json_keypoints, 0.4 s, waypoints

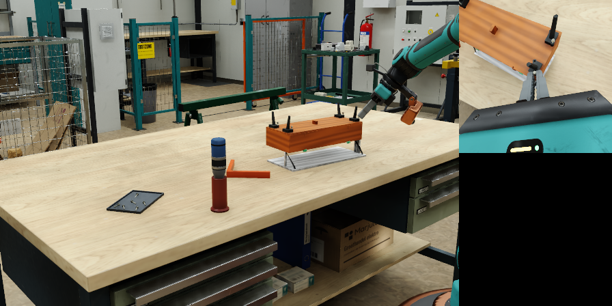R 643 -154 141, 50 36 -79, 59 -81 0, 6. Camera -587 1229 505, 80 -54 -26, -57 -82 -2
{"arm": {"points": [582.7, -197.6, 235.6, 635.0, -143.4, 141.3, 650.3, -164.4, 141.3]}}

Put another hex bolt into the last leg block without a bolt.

{"arm": {"points": [582.9, -197.5, 231.1, 631.0, -137.7, 136.8, 654.6, -170.0, 136.8]}}
